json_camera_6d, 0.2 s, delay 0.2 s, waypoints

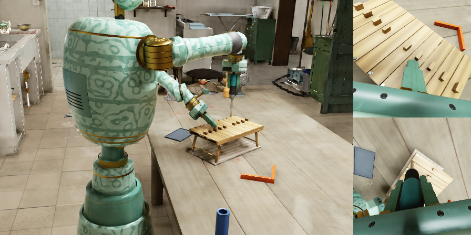R 270 -154 1844, -2 94 34, 100 4 -4, 31. L 170 33 1749, 72 70 0, -31 32 -90, 0. Base. Camera 1507, 2 -94 -34
{"right": {"position": [0.270, -0.154, 1.844], "rotation": [0.047, -0.341, 0.939, 0.999, 0.038, -0.036], "gripper": 0.031}, "left": {"position": [0.170, 0.033, 1.749], "rotation": [0.627, -0.642, -0.441, -0.305, 0.318, -0.897], "gripper": 0.000}, "base": [0.000, 0.000, 0.000]}

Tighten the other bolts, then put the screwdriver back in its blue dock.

{"right": {"position": [0.271, -0.145, 1.847], "rotation": [0.058, -0.337, 0.940, 0.998, 0.040, -0.047], "gripper": 0.000}, "left": {"position": [0.170, 0.034, 1.749], "rotation": [0.631, -0.639, -0.440, -0.305, 0.318, -0.898], "gripper": 0.002}, "base": [0.000, 0.000, 0.000]}
